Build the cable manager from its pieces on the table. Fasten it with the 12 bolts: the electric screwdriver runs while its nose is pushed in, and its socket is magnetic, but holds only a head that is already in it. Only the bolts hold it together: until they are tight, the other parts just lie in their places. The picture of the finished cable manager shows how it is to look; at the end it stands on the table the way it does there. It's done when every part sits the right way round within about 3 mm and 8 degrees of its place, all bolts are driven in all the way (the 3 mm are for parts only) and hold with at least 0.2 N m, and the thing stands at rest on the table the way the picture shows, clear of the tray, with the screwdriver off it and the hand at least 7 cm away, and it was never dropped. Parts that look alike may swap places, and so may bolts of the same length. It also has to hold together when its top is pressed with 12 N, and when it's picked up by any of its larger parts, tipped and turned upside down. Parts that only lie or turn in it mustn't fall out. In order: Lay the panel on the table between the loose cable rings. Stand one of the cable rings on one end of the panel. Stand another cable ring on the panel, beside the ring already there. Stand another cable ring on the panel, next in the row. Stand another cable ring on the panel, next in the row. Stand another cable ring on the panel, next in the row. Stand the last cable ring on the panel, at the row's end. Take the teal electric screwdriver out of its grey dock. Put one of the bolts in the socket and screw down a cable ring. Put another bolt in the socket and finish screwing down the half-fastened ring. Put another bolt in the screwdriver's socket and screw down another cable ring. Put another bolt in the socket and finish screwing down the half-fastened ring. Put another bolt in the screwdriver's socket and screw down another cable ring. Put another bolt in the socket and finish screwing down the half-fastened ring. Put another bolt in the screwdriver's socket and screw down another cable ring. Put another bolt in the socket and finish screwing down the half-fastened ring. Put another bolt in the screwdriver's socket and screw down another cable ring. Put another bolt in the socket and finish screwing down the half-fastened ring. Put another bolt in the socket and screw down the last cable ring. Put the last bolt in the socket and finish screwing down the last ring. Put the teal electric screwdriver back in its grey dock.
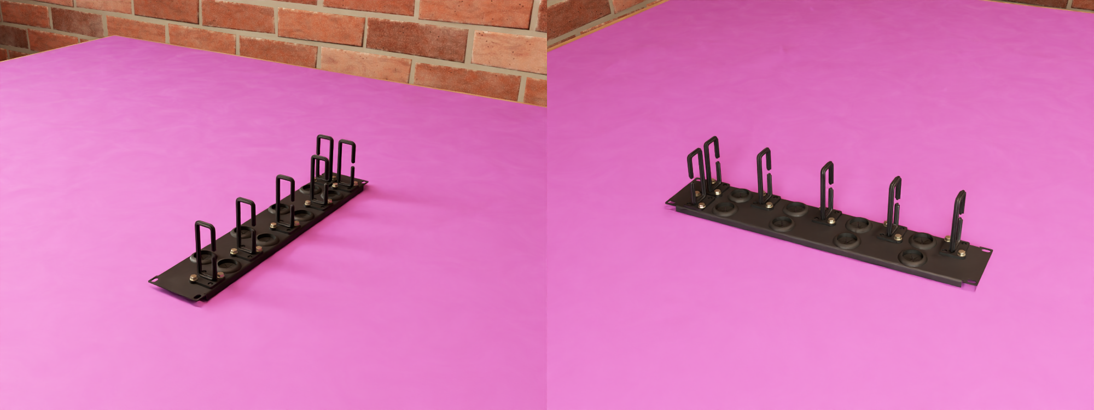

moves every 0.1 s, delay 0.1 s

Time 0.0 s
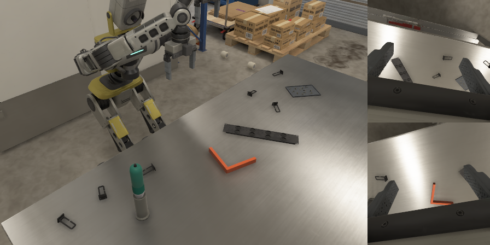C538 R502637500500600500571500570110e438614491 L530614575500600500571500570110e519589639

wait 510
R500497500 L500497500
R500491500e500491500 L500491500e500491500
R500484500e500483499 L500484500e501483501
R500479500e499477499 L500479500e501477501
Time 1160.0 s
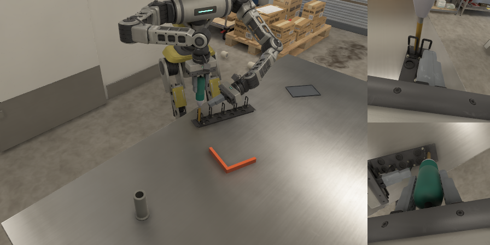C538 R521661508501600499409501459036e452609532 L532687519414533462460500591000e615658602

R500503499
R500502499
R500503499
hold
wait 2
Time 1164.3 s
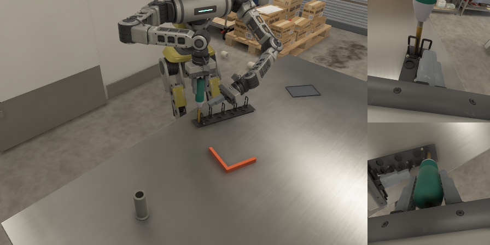C538 R521663508501600499409501459036e452610532 L532687519414533462459500591000e615658602

R500506500
R500506500
hold
hold
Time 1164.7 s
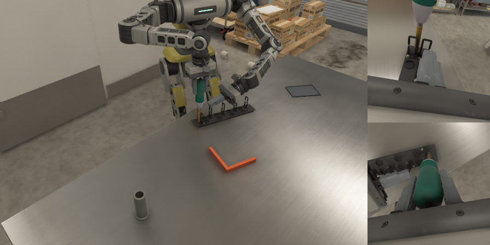C538 R521664508501600499409501459036e452610532 L532687519414533462459500591000e615658602

hold
hold
hold
R500505500
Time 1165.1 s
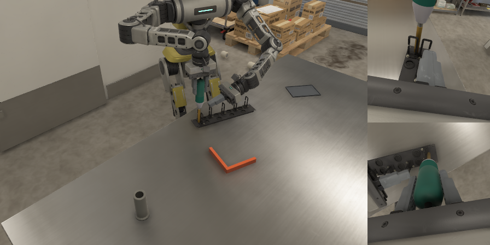C538 R521664508501600499409500459036e452610532 L532687519414533462459500591000e615658602

hold
hold
hold
hold
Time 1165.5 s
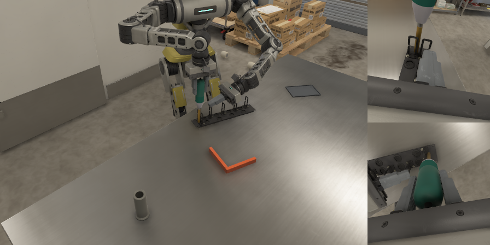C538 R521664508501600499409500459036e452610532 L532687519414533462459500591000e615658602

hold
hold
R500505500
hold
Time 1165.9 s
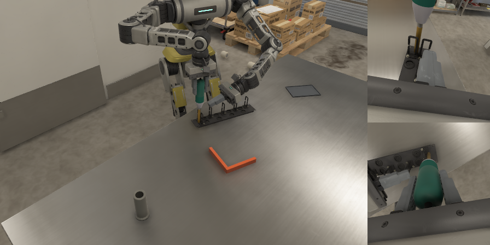C538 R521664508501600499409500459036e452610532 L532687519414533462459500591000e615658602

hold
hold
hold
hold
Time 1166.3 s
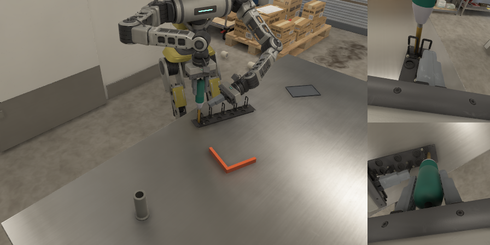C538 R521664508501600499409501459036e452610532 L532687519414533462459500591000e615658602

hold
hold
hold
hold
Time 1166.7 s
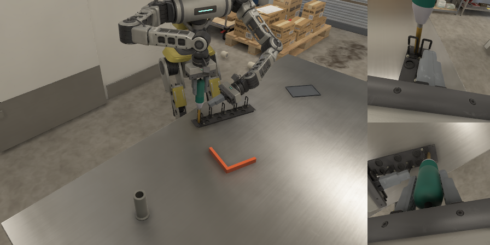C538 R521664508501600499409501459036e452610532 L532687519414533462459500591000e615658602

hold
hold
hold
hold
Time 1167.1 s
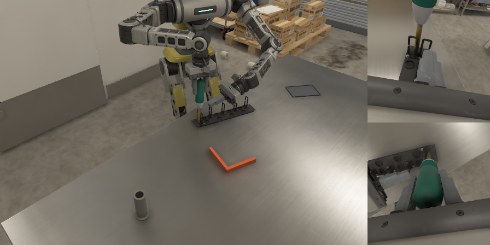C538 R521664508501600499409501459036e452610532 L532687519414533462459500591000e615658602

hold
hold
hold
hold
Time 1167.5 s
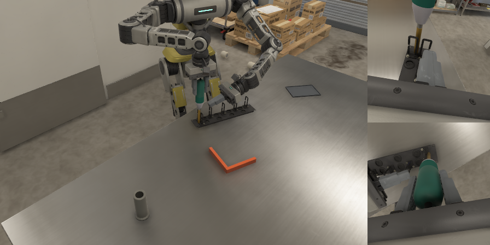C538 R521664508501600499409501459036e452610532 L532687519414533462459500591000e615658602

hold
R500504501
hold
hold
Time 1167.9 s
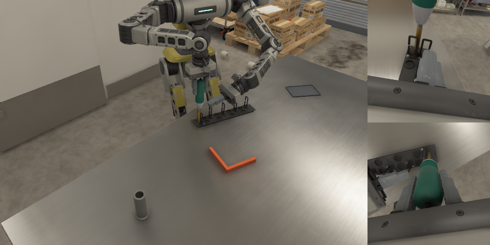C538 R521665508501600499409500458036e452610532 L532687519414533462459500591000e615658602

hold
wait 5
R500504500
hold
hold
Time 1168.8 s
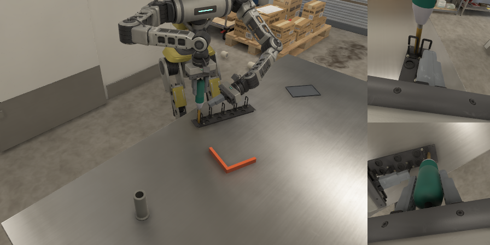C538 R521665508501600499409500459036e452610532 L532688519414533462459500591000e615658602

hold
hold
R500503500
R500501500
R500500500
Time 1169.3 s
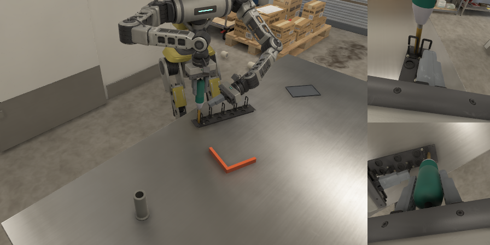C538 R521664508501600499409500459036e452610532 L532688519414533462459500591000e615658602

R499499500
R499499500
hold
R500499500
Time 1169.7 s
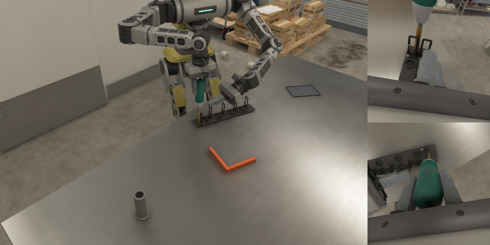C538 R521664508501600499409501459036e452610532 L532688519414533462459500591000e615658602

hold
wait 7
R500498500
R500496500
R500493500 L503508500
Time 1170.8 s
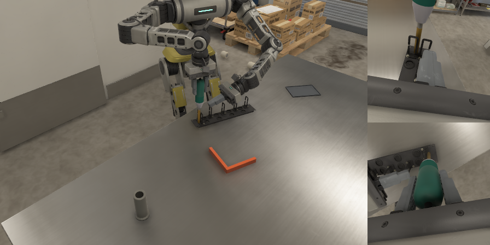C538 R521664508501600499409501459036e452610532 L532688519414533462460500591000e615658602

R499488499
R498481498 L504507499
R498475498 L504506499
R498468502 L504501499
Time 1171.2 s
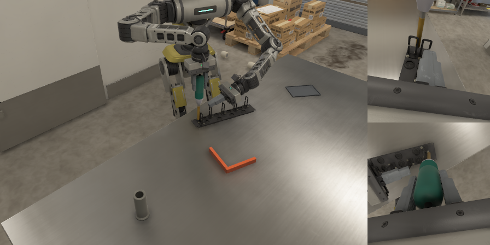C538 R520658507501600500409501459036e452608532 L532688519414533462460500592000e614658602

R497464507 L504495500
R497467518 L505487502505498499500
R496472529 L507480504510496500514
R493477537500501501500e489487507 L514484509519492500508
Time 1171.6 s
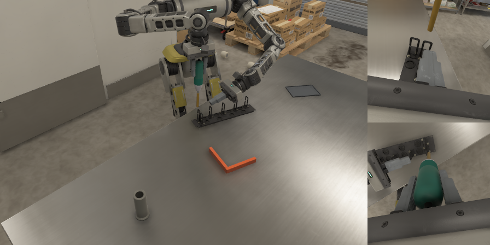C538 R519645511501600500409501459036e451603534 L533685519414535462458497591000e617655601

R492480539 L522490514528488501509
R493486532 L526492517532485501500
R496490522 L527493519533483500506
R497495511 L526494520534481500500
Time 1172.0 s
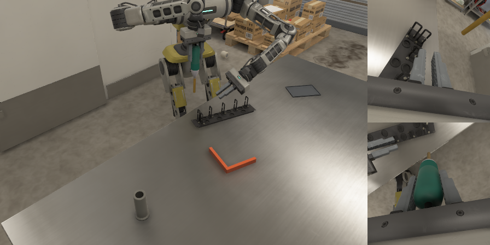C538 R516636527500600500408500460036e446598536 L543679526422551464442461571017e628640602

L525494520533479500505e515454505
L526495519531477499500
L527495518530476499505
L527494519530475498500
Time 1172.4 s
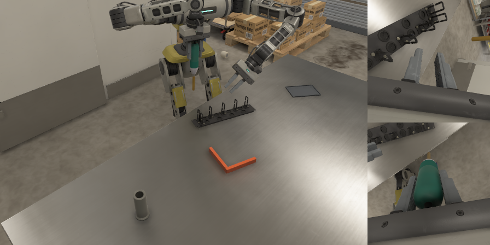C538 R515636529500600500408500460036e445598537 L555677534433567469426437524027e635621604

L527494519529474497505
L527493519526472497500
L526493520525471497505
L526493520524470496500
